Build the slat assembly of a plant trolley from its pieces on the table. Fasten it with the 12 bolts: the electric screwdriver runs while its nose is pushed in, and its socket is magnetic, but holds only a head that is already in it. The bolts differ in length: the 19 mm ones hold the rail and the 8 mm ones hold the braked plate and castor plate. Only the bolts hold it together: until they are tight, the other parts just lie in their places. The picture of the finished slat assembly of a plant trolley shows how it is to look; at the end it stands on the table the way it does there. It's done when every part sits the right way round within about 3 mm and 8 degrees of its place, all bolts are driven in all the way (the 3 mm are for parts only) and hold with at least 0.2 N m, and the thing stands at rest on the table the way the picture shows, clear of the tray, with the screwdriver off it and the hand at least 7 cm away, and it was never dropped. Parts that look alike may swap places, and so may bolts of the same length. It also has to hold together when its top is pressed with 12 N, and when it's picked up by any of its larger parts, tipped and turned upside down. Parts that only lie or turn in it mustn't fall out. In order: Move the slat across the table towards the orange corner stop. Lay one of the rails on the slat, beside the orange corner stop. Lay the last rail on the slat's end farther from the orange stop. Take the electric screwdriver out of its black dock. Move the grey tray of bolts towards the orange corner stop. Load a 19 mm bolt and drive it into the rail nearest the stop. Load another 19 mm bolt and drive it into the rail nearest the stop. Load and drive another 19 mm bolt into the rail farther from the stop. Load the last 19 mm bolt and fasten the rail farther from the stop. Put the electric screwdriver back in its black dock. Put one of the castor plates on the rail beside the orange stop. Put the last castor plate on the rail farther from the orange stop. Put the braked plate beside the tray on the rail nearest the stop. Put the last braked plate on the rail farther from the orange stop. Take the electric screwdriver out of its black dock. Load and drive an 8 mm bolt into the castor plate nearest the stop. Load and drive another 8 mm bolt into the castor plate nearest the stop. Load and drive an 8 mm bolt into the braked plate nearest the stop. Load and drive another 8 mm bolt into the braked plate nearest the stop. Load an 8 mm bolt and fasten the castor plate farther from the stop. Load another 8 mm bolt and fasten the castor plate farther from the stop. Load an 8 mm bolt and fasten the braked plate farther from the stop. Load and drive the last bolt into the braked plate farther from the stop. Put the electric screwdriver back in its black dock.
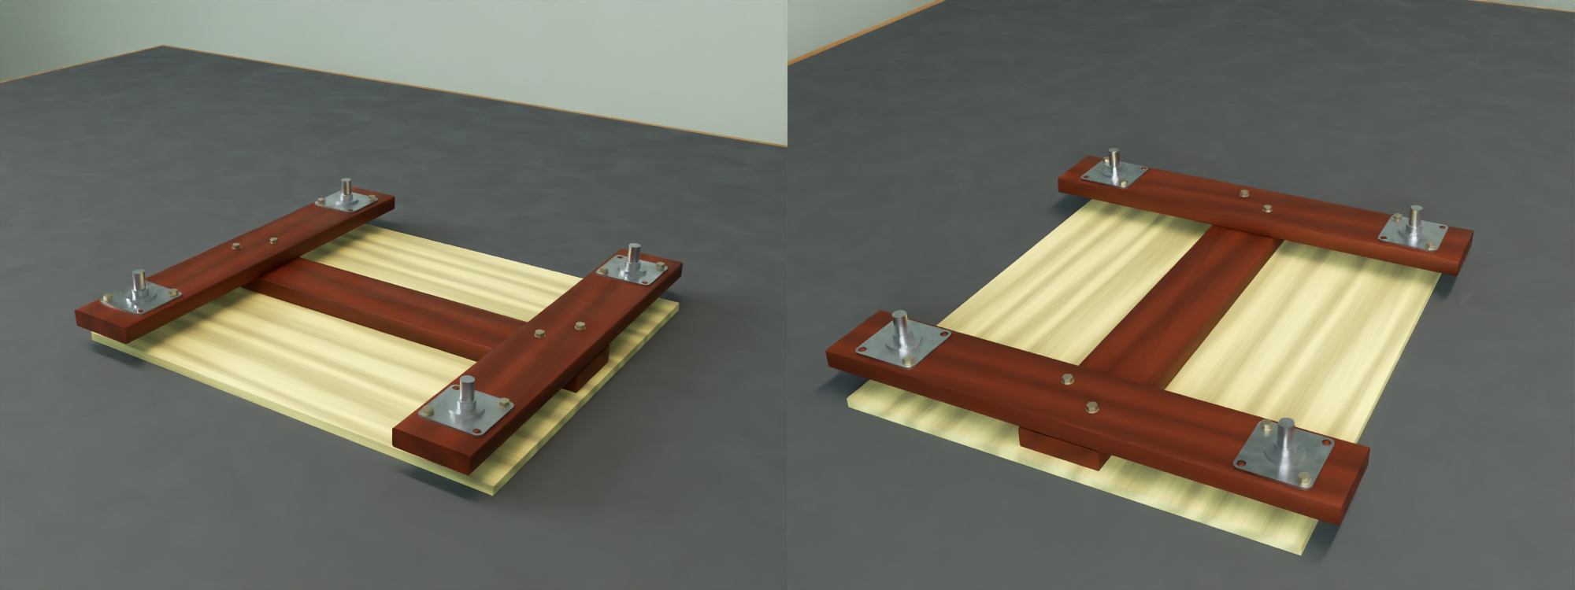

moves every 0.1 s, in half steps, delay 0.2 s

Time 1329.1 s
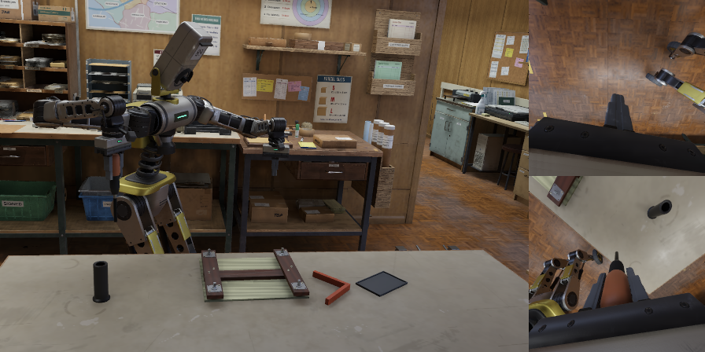C516 R389612617500600501458501409034e330572650 L519644761500600500400500504000e492608825

R562498501500488500500 L497502554500488500500
R539498500500492500500 L494502534500492500500
R516498499500496500500 L494498515500496500500
hold
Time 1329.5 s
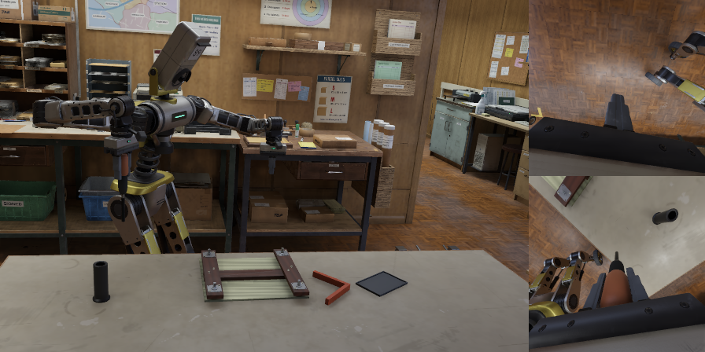C516 R398613618500600501464500407034e331572644 L517645771500600500400500497000e486606834

hold
L499500502
L499500502
R502498501
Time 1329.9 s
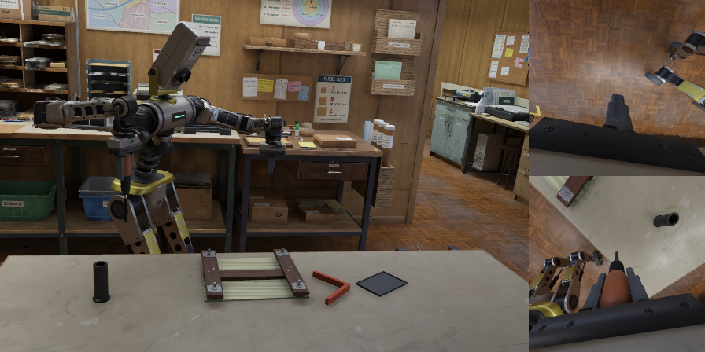C516 R399613618500600501465500406034e333572642 L517645772500600500400500496000e485606835

R500498500
hold
hold
hold
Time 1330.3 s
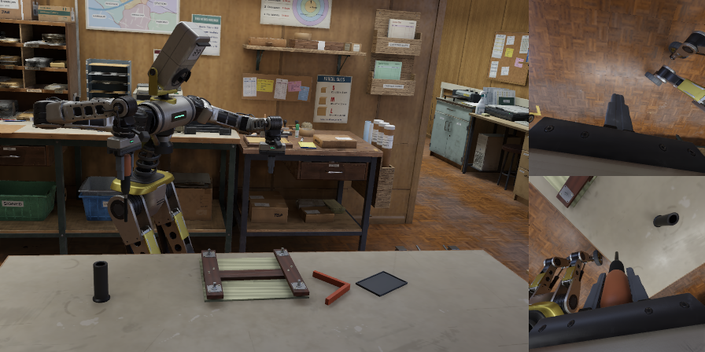C516 R399613618500600501465500406034e333572642 L516645772500600500400500496000e485606836

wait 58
R499498497
R499500487
R499502470
R496504449
R495504429
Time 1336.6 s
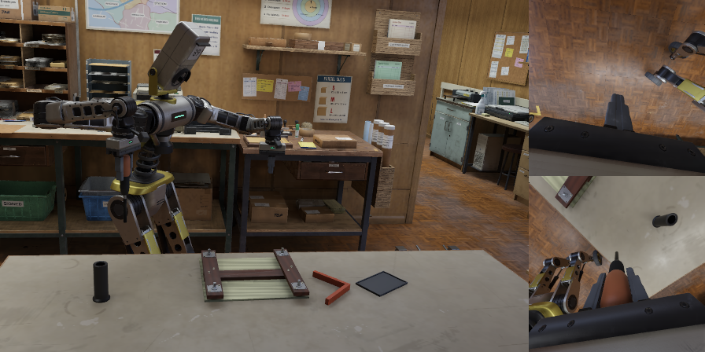C516 R399613616500600501465501406034e333572642 L516645772500600500400500496000e485606836

R494506413
R493508403
R492506402
R492504402
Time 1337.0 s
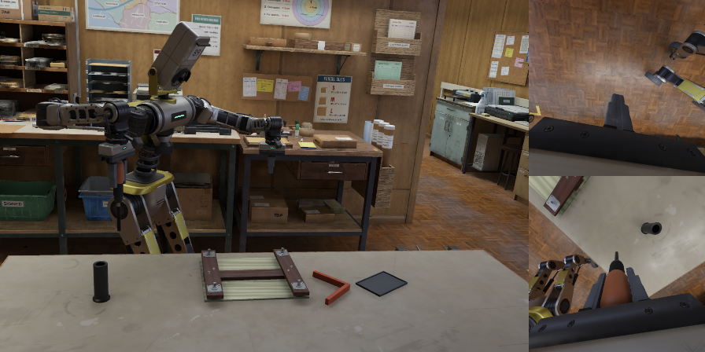C516 R398614600500600501465501406034e337572638 L516645772500600500400500496000e485606836

R490506404
R491508407
R493504415
R494502431
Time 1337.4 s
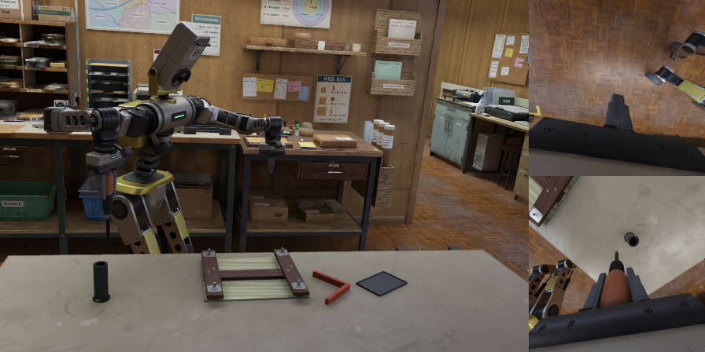C516 R396616579500600501465501406034e346574631 L516645772500600500400500496000e485606836

R497500452
R498500472
hold
hold
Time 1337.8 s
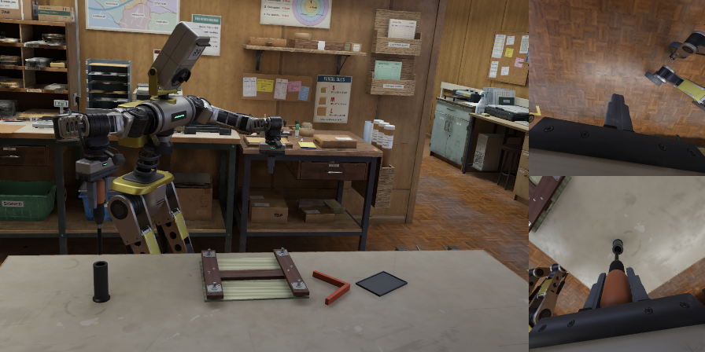C516 R395617566500600501465501406034e355577625 L516645772500600500400500496000e485606836

hold
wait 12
R500498500
R500502500
R502508501
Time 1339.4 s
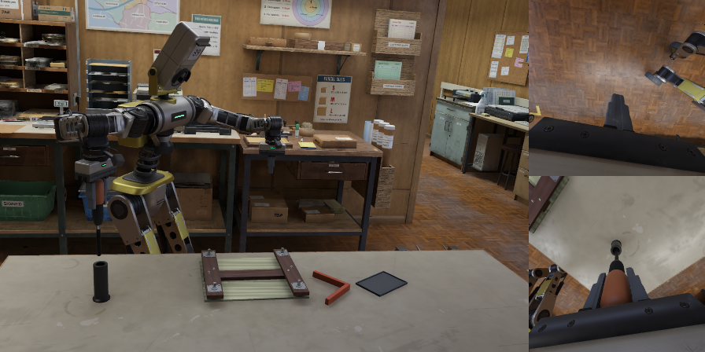C516 R394617565500600500465500406034e356577624 L516645772500600500400500496000e485606836

R502518501
R502528501
R501536503
R501540503
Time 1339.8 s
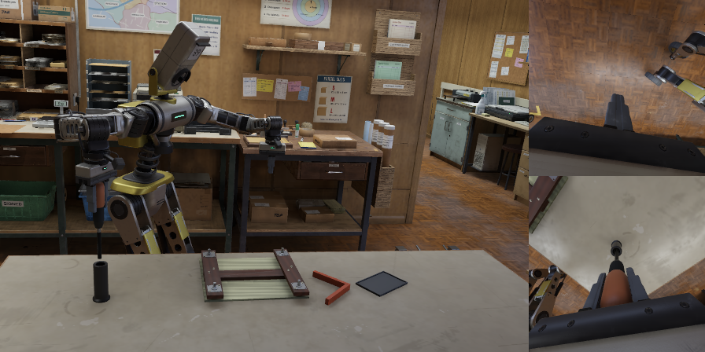C516 R395620565500600500465500406034e356577624 L516645772500600500400500496000e485606836

R499544502
R500548500
R500550500
R500550500
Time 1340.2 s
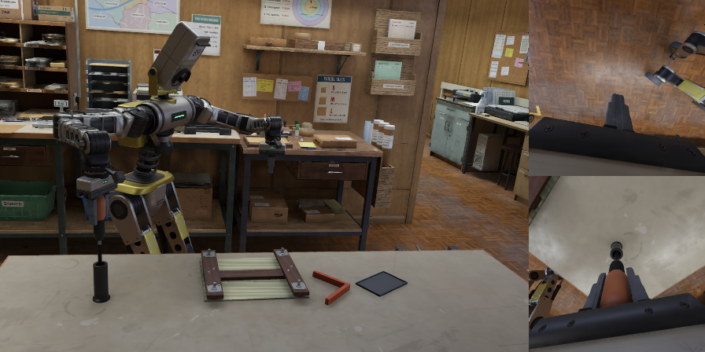C516 R395630565500600500465500406034e355577625 L516645772500600500400500496000e485606836

R498548499
R498544499
R500538500
R501530503
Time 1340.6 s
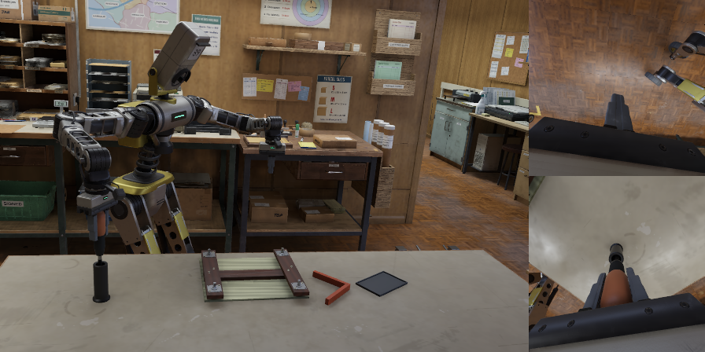C516 R395641565500600501465500406034e355577625 L516645772500600500400500496000e485606836

R499522504
R498514503
R499508502
R502506501
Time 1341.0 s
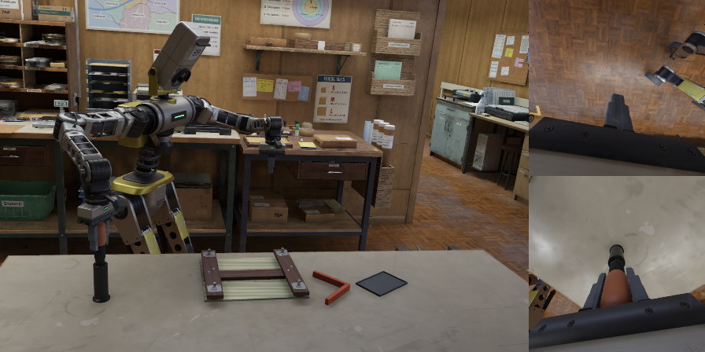C516 R395648566499600500465500406034e356578624 L516645772500600500400500496000e485606836

hold
hold
hold
hold
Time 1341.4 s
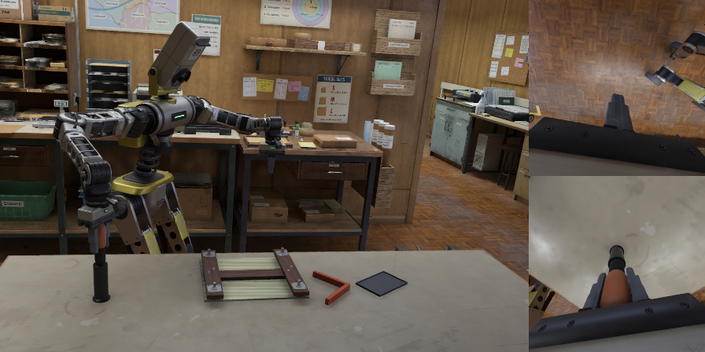C516 R395649566500600500465500406034e356578624 L516645772500600500400500496000e485606836

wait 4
R499498502500500500507
hold
R499500502502500501530
hold
hold
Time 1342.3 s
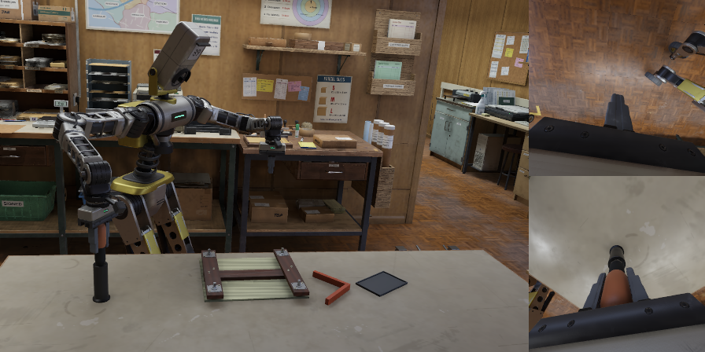C516 R395649566500600500465500406049e356578624 L516645772500600500400500496000e485606836

hold
R500498500
R500492500
R500484500
R501466498
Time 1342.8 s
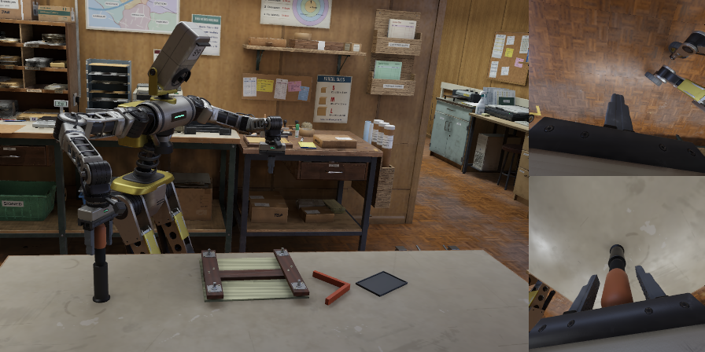C516 R395649566499600501465500406064e356578624 L516645772500600500400500496000e485606836

R501448498
R500434500e489500505
R499426502
R500428500
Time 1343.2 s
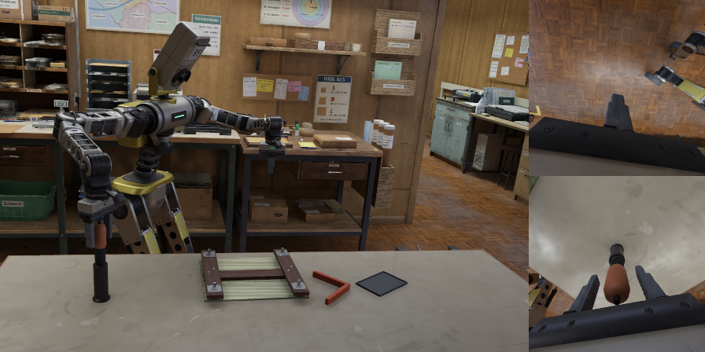C516 R395642566499600501465500406064e355577625 L516645772500600500400500496000e485606836

R498438499
R498454499500500500500
R498472499
R498488499
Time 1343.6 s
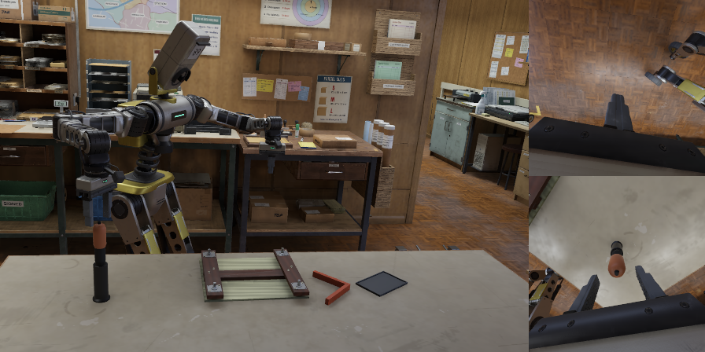C516 R395627566500600501465500406064e355577625 L516645772500600500400500496000e485605836

R500496500
hold
hold
hold
hold
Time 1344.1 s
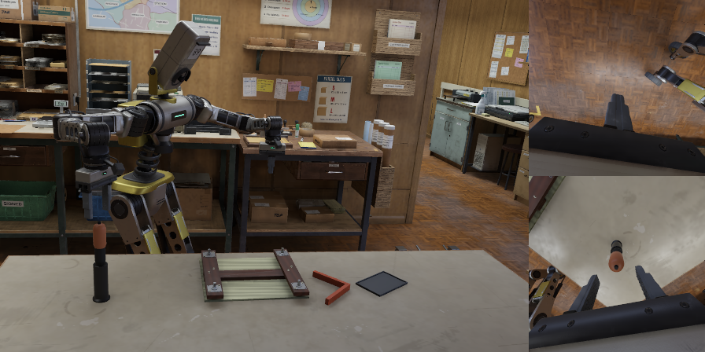C516 R394623566500600500465500406064e355577625 L516645772500600500400500496000e485605836

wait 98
L500500500500500500532
hold
hold
hold
L500500500500500500532
hold
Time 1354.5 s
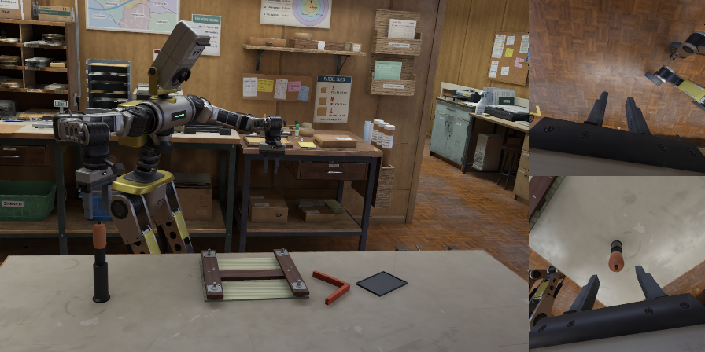C516 R394623566500600500465500406064e355577625 L516645772500600500400500496032e485605836

hold
hold
hold
hold
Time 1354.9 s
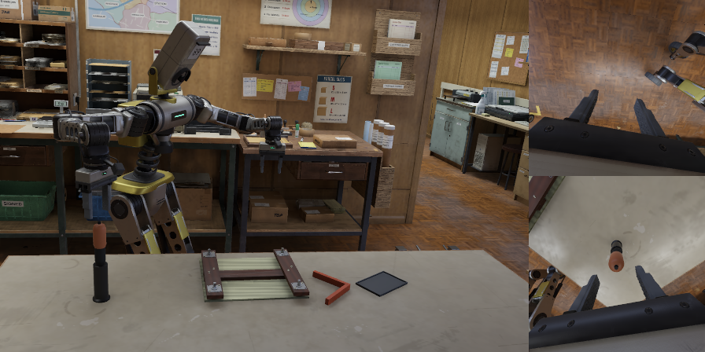C516 R394623566500600500465500406064e355577625 L516645772500600500400500496064e485605836

hold
hold
hold
hold
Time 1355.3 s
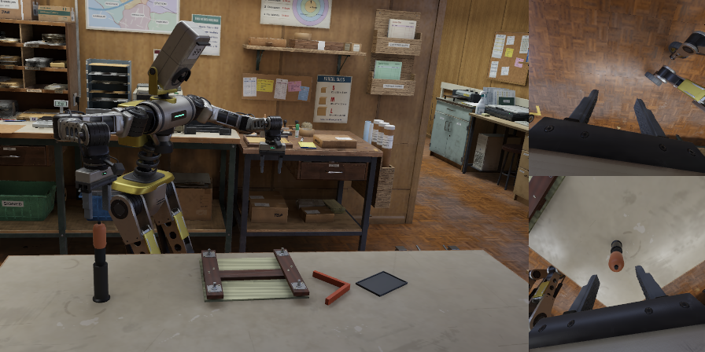C516 R394623566500600500465500406064e355577625 L516645772500600500400500496064e485605836

hold
hold
hold
hold
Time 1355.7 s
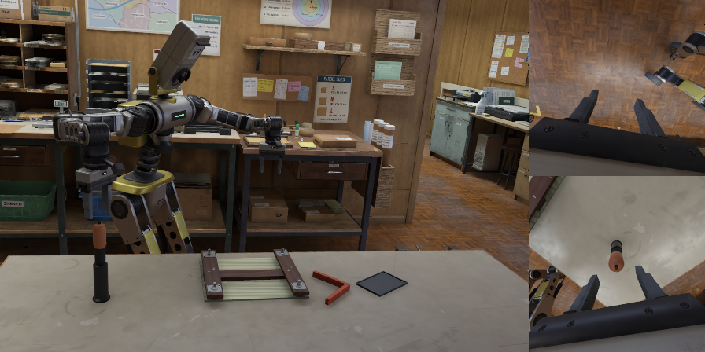C516 R394623566500600500465500406064e355577625 L516645772500600500400500496064e485605836

done
